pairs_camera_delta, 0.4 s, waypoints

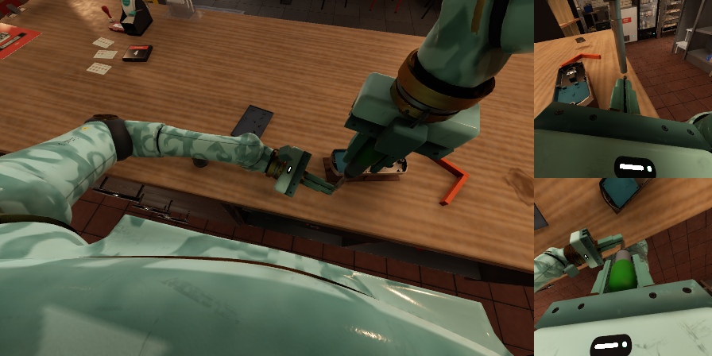R 156 -30 289, 0 42 91, 90 40 -18, 35. L 147 26 433, 91 42 2, -42 91 -4, 2. Base. Camera 489, 0 -41 -91

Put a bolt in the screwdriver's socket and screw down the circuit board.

R: position x=+0 y=+3 z=+7 rotation rx=-0.1 ry=+0.0 rz=+0.0 grip=-10 | L: position x=+0 y=+0 z=+0 grip=-1 | base forward=+0 left=+0 turn_left=+0.0
